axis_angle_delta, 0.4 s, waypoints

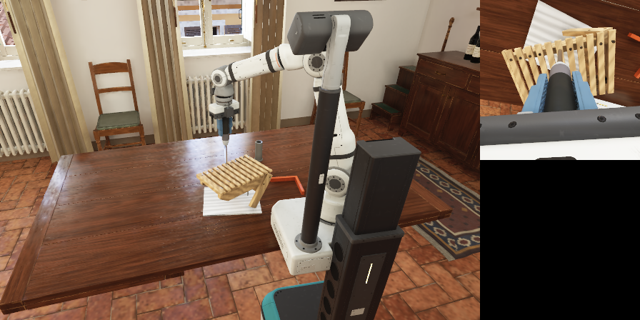R 363 359 325, 0 0 -100, 39 -92 0, 31. Base. Camera -795 508 874, 85 -15 -50, -18 -98 0

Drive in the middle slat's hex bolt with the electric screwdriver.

position: -0.1 -0.1 -0.2; gripper: 0.0
base: 0.0 0.0 0.0
